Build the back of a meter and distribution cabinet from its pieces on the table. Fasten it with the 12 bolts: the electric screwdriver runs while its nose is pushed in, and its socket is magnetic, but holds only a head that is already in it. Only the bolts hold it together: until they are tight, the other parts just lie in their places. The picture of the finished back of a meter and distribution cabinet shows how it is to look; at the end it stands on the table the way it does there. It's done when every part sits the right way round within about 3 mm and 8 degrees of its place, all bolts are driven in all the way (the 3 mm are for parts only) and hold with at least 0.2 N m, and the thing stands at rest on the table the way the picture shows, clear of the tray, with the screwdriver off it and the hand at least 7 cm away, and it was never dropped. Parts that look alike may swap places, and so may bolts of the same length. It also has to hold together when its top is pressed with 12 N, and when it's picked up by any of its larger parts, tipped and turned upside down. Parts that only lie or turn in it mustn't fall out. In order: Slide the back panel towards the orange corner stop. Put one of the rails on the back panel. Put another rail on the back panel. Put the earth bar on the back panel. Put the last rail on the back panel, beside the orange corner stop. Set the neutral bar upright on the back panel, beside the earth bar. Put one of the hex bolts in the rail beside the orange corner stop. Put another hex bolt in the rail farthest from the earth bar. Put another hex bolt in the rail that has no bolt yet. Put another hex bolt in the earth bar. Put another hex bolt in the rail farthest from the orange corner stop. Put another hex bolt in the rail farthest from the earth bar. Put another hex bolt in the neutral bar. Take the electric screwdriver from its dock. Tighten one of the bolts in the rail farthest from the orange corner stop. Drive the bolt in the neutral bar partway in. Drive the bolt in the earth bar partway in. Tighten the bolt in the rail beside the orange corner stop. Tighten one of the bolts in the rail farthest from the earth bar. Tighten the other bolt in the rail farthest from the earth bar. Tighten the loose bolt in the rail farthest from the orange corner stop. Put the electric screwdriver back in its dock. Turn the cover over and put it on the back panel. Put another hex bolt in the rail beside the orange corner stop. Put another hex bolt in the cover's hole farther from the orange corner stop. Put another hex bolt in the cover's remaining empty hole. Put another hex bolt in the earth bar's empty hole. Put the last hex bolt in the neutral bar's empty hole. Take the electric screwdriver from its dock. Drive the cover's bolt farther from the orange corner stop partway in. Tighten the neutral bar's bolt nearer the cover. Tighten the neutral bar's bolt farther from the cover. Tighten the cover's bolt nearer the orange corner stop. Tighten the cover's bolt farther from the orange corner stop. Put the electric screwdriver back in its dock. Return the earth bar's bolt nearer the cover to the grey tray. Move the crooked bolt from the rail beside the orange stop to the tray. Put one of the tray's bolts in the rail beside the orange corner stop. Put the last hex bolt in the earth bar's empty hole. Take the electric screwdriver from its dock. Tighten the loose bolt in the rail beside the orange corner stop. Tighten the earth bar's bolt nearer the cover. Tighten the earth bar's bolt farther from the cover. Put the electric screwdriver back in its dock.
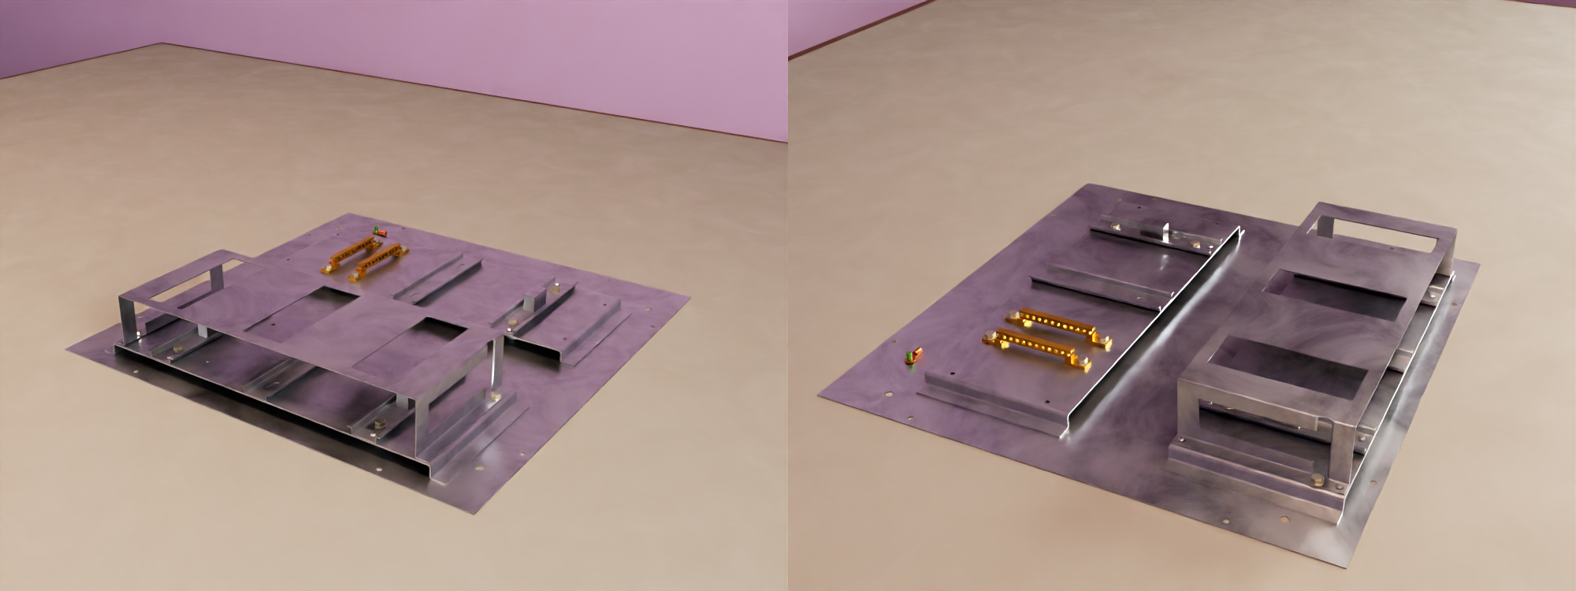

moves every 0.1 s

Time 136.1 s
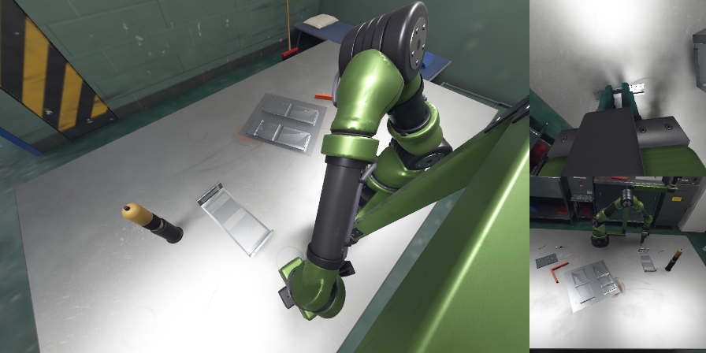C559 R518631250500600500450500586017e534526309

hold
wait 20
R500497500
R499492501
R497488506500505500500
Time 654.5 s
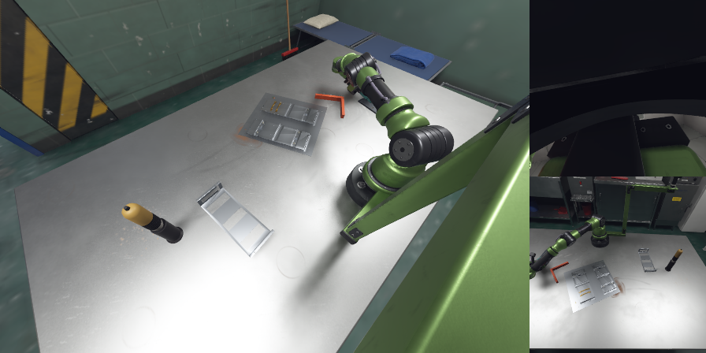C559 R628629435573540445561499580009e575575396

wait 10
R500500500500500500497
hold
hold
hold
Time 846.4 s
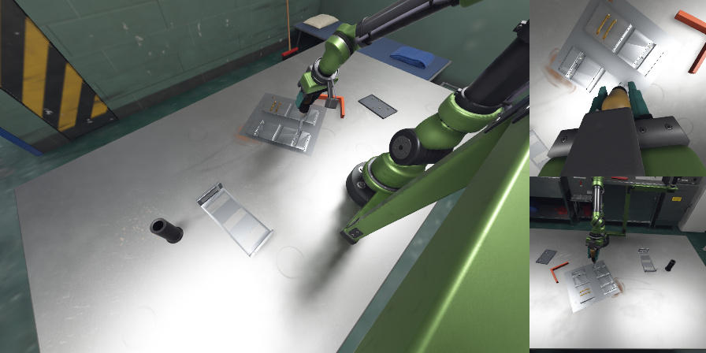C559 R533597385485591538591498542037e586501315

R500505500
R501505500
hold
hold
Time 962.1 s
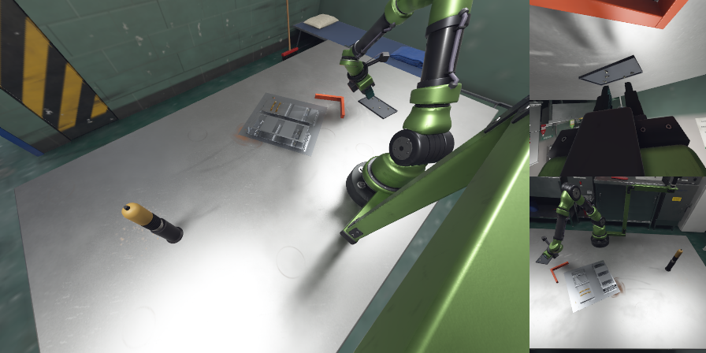C559 R616617428571567522472498596027e583518367

R542512517509473479500
R536513516510476481500e480519518
R530512513509479484500e475526522
R525511511508482487500
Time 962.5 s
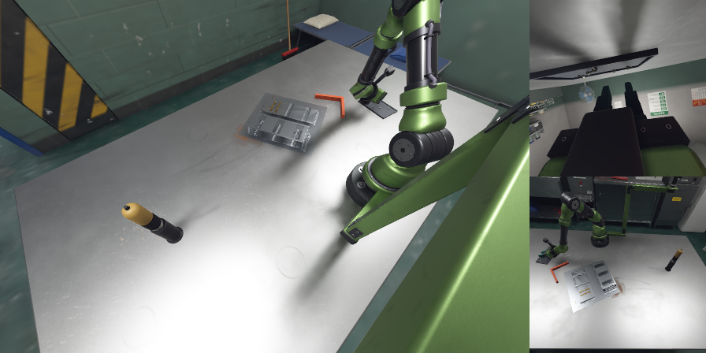C559 R632622435573541554441499581027e576526375

R518511508507486490500
R509512504504492495500
R503510502
R501505501501499500500
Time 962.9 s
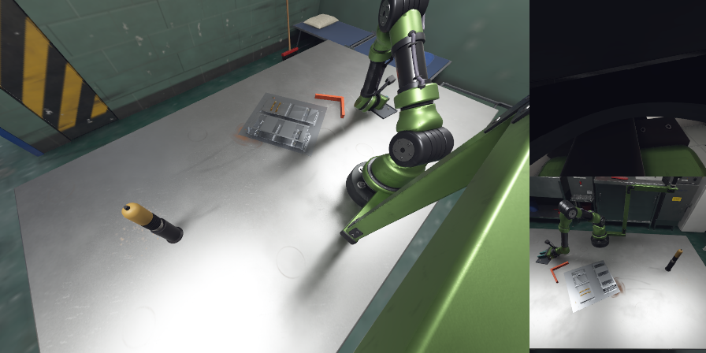C559 R636627437570533564433499574027e576534382

hold
hold
hold
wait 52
R500501500500500499489
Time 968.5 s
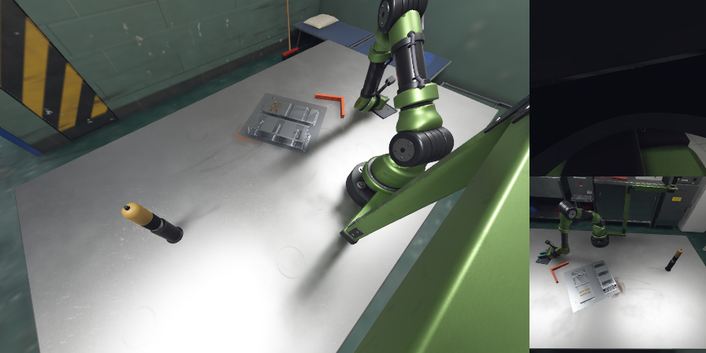C559 R636627437569533564432499574027e576535382

R500502500
R500503501
R500505501499499500500
R500505501
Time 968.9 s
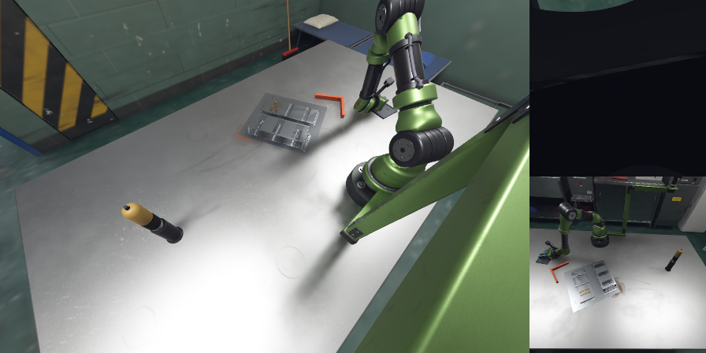C559 R636629437569533564432500573016e575536383

R500503501500500500500
R500501500
hold
R500501500499500500495
hold
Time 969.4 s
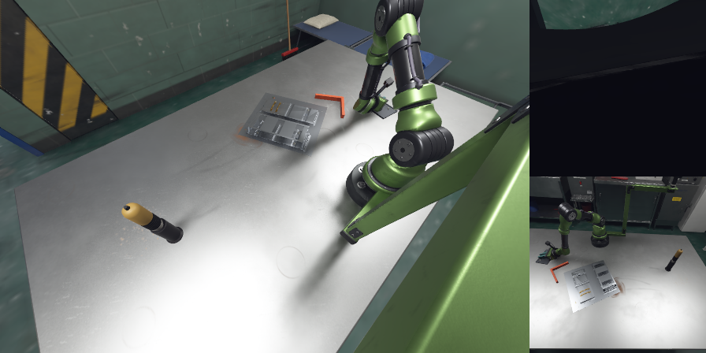C559 R636629437569533564432500573016e575537383

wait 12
R500500499
hold
hold
R500499500
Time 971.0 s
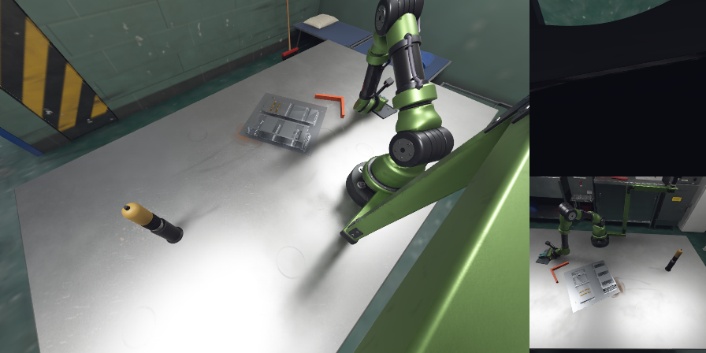C559 R636629437569533564432500573011e575537383

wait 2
R500500500
hold
R500500500501500500497
hold
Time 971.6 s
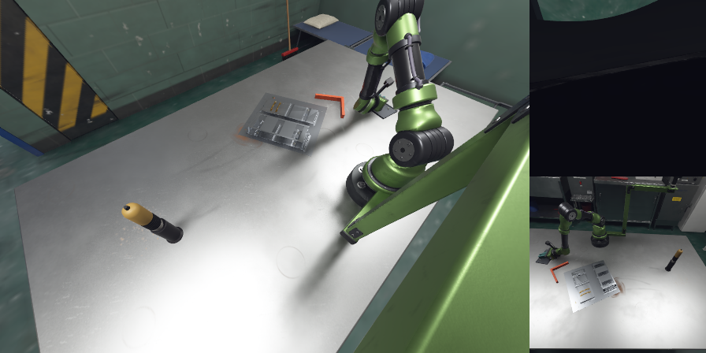C559 R636628437569532564432500573011e575537383

R500500500500500500508
R500500500499500500497
hold
hold
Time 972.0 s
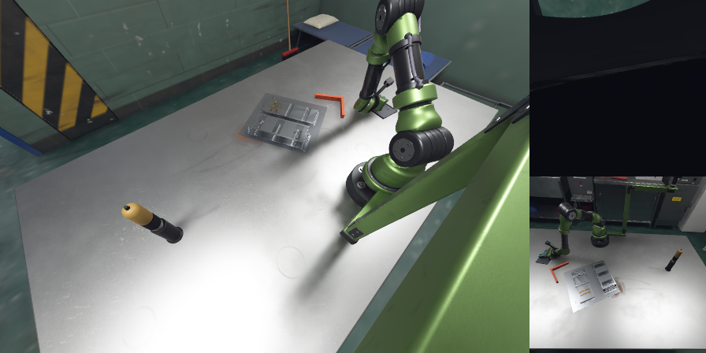C559 R636629437569533564432500573006e575536383

R500500500501500500497
hold
hold
hold
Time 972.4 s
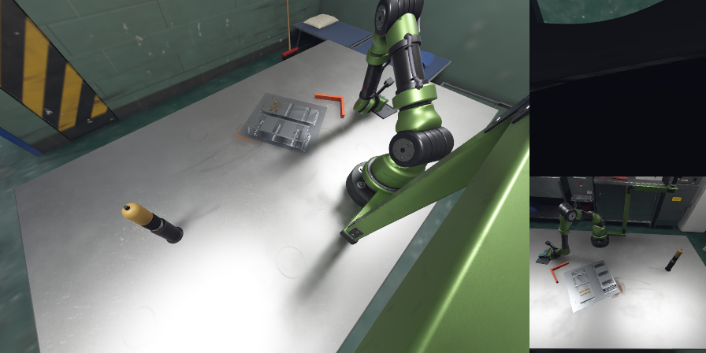C559 R636628437569532564432500573005e575537383

R500500500499500500508
hold
R500500500500500500500
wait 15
R500500500500500500492
R500496500
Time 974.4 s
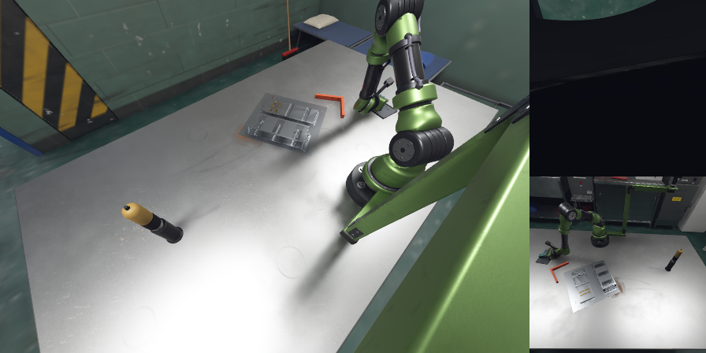C559 R636629437569533564432500573006e575537383

R498490499500502501500
R492487497499507503500
R485488494497513505500
R478489492496519508500e496482484
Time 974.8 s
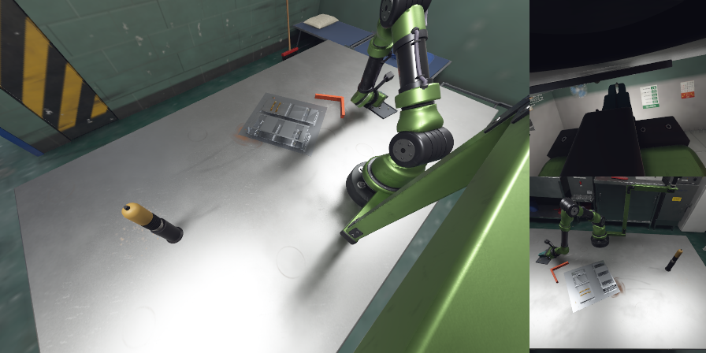C559 R632624436574537556440499580005e574530378

R473491491495523510500
R469492488495526511500
R464492486496529513500e502494495
R462493484497532515500
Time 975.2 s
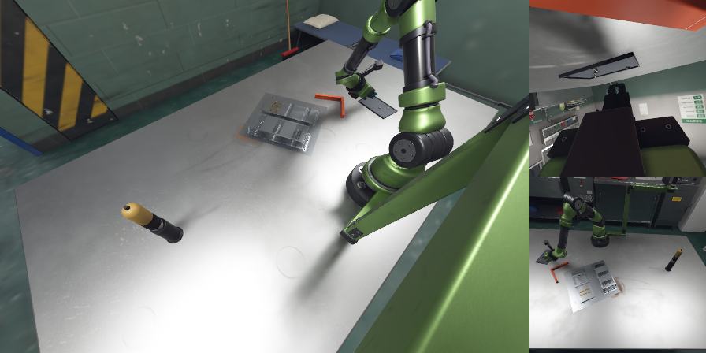C559 R618620431582553522475497597005e573525373

R462494484498533516500
R462495485499532515500
R462495485501532515500
R462496484504532515500
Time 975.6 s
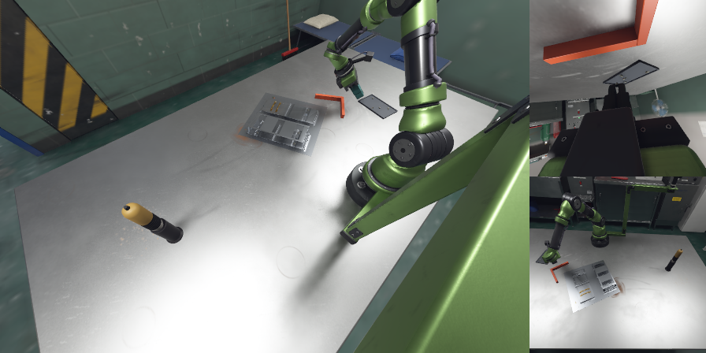C559 R601617424568572485524498597005e575526374

R462497484506533514500
R463498484507533513500
R462499484508532512500
R462501485510532510500
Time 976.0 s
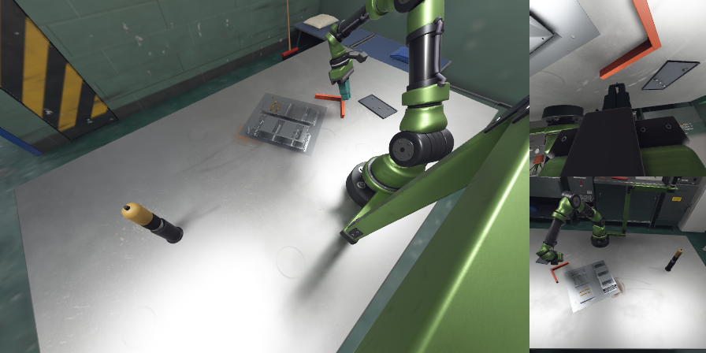C559 R584616417539586467567498574005e577524373

R463503485511532509500
R463504485512532509500
R463505485513532507500
R462506485514532505500
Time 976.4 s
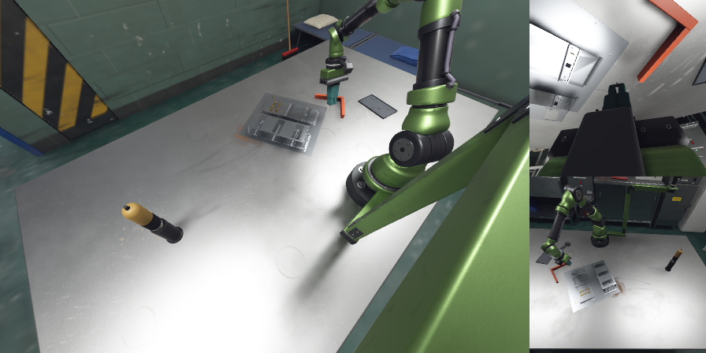C559 R567618410512595472594498533005e578518366

R461507485515531503500
R462508485515531501500
R464509486514530500500
R469509488512526500500
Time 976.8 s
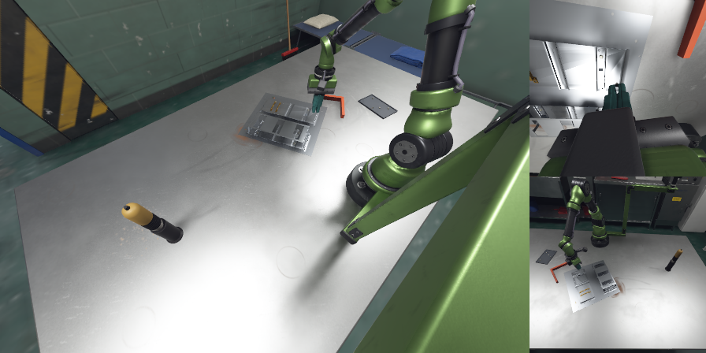C559 R550621404501600492599498486005e573512356

R475509491510522500500
R483509494507515500500
R491509497504508499500
R497508499
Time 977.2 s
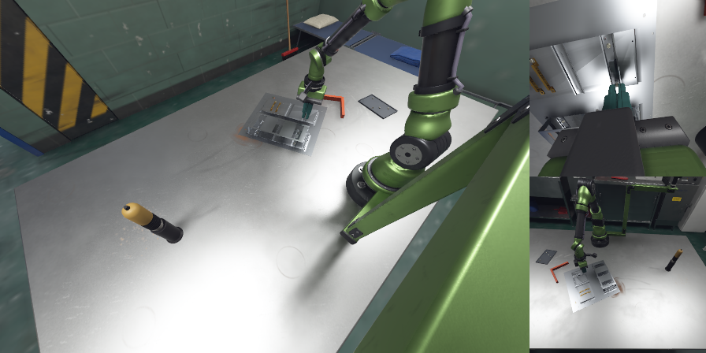C559 R542625401501600503593500463005e567512352

R499504499500501500500
hold
hold
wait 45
R500501501
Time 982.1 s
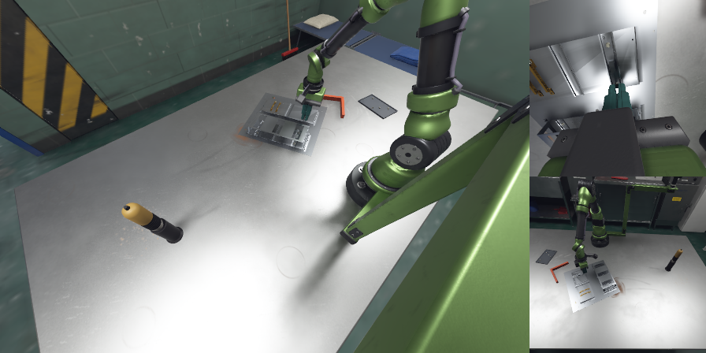C559 R542626401501600503593500462005e567512353

R500503501
R500503501
R500503501
R500502501
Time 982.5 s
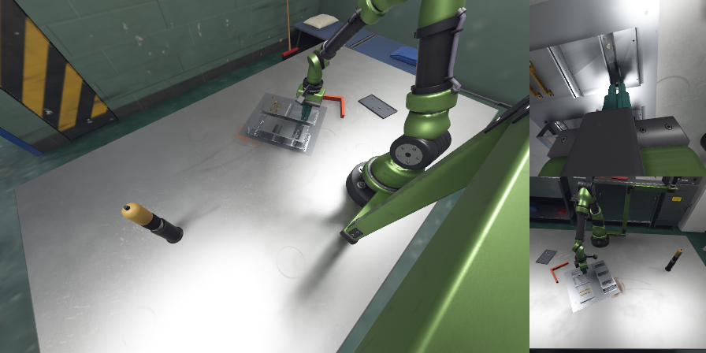C559 R542628401501600503593500462005e566513353

hold
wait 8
R500501500
R500502500
R500503500
